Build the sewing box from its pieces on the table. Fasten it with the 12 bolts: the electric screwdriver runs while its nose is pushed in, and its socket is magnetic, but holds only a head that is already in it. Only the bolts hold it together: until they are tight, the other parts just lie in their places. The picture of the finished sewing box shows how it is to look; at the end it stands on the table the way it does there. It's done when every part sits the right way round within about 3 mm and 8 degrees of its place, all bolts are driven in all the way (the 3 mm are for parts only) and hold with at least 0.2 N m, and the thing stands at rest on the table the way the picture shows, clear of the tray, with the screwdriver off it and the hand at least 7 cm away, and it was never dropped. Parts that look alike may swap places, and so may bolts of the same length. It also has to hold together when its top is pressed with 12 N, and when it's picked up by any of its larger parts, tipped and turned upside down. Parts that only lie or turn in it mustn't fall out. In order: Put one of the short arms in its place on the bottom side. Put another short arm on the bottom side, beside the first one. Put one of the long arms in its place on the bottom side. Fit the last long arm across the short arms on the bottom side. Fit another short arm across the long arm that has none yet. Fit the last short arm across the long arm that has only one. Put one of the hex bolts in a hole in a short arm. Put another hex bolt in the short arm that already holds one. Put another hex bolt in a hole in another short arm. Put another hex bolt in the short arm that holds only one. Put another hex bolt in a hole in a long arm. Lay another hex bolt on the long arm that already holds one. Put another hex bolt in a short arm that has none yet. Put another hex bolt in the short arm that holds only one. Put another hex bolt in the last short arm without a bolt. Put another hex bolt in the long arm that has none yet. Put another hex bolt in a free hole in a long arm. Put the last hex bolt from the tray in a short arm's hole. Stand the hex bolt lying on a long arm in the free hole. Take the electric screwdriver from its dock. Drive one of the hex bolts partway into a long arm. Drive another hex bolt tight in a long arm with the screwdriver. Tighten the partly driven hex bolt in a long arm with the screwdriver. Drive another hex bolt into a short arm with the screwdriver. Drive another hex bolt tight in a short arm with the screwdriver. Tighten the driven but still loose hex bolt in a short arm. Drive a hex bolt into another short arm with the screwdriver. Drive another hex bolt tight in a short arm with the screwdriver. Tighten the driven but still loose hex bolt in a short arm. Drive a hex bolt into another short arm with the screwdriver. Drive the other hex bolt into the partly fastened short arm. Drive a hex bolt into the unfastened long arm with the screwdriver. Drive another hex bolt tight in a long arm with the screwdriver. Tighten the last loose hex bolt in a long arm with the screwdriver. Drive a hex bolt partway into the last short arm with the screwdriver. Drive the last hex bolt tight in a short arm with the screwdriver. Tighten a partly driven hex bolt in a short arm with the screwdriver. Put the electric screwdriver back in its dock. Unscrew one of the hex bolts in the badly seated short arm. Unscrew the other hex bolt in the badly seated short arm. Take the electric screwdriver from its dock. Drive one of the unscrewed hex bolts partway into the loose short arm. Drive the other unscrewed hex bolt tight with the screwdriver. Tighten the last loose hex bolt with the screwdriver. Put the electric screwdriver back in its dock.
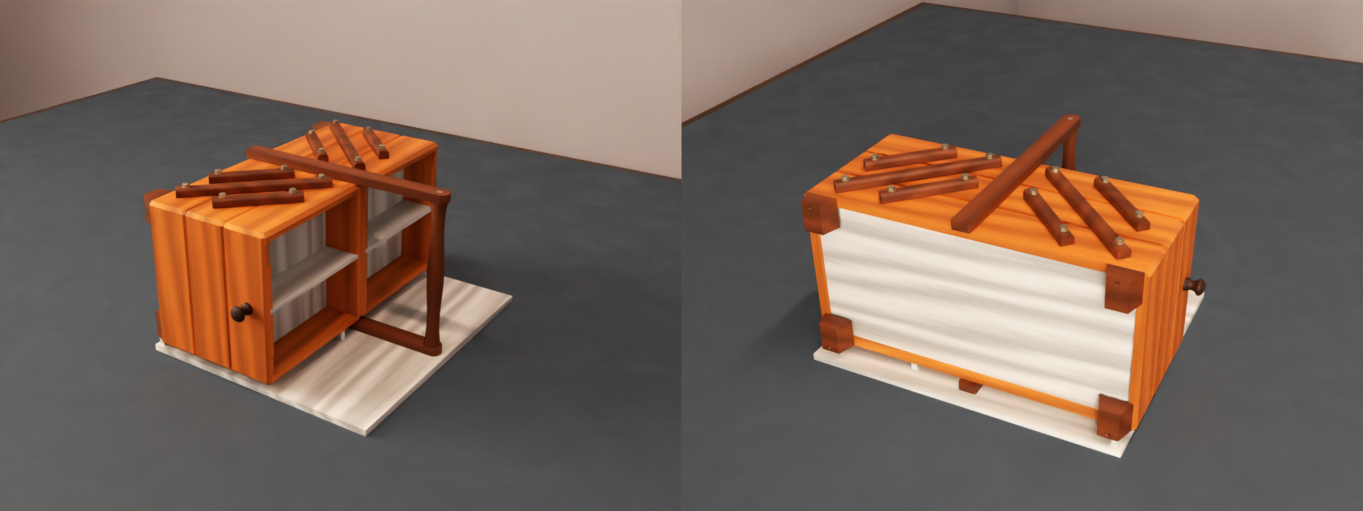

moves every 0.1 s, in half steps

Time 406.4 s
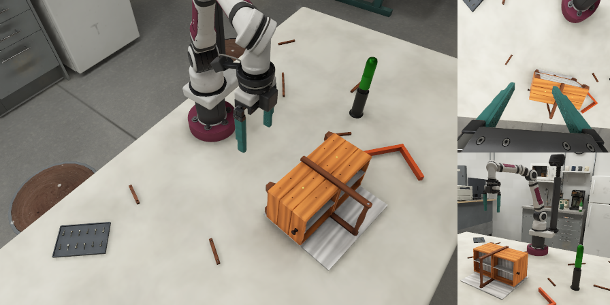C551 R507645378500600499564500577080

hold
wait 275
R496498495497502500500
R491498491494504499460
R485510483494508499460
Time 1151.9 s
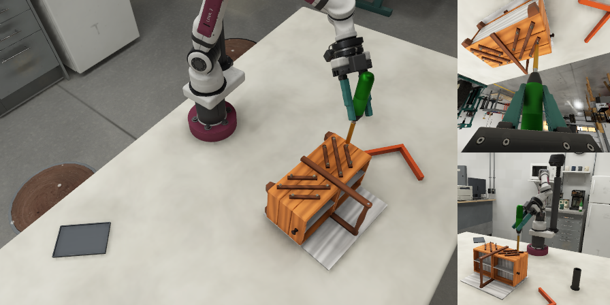C551 R571657400519573434596500528032

R503506500
R504510499
R502508499
R500506500
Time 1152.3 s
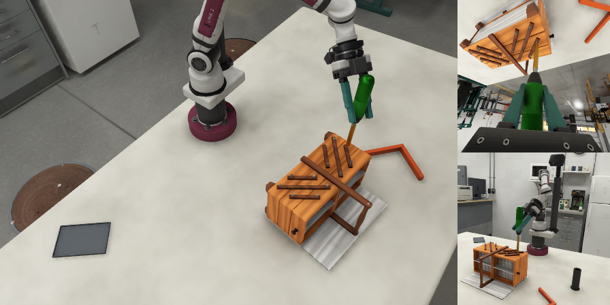C551 R572658400519573434596500528032

R500506500
hold
R500504503
R498504504
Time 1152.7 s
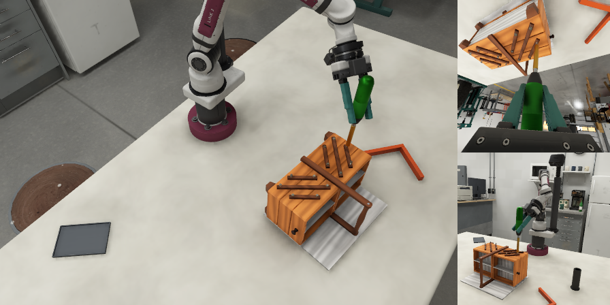C551 R572659400519573434596500528032

R497504502503500500500
hold
R502502499500500500500
hold
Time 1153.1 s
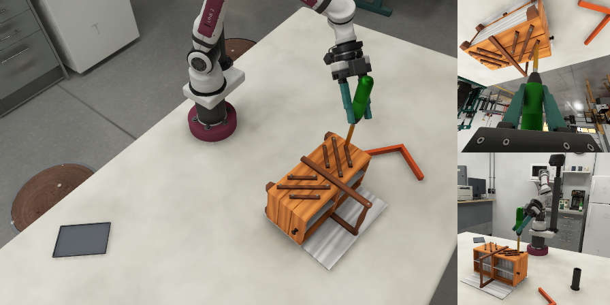C551 R572659401519573435596500528032

hold
hold
hold
hold
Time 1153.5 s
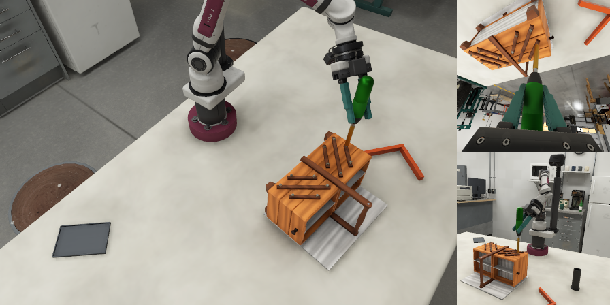C551 R572659401519573435596500528032

hold
hold
hold
hold
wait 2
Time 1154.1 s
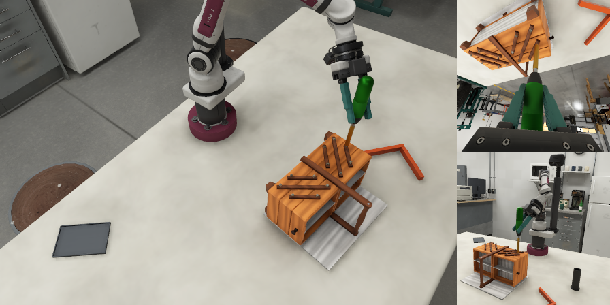C551 R572659401519573435596500528032

R500504500
R500508500
R500512500
hold
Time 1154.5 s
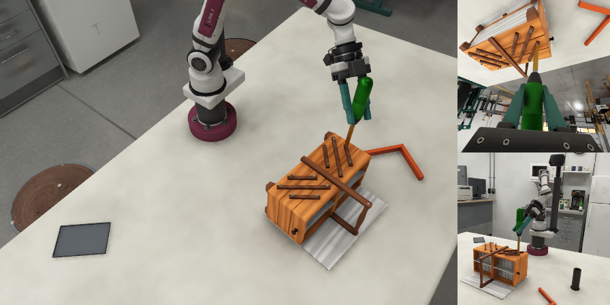C551 R572660401519574435596500528032

R500506497
hold
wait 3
R502506496
hold
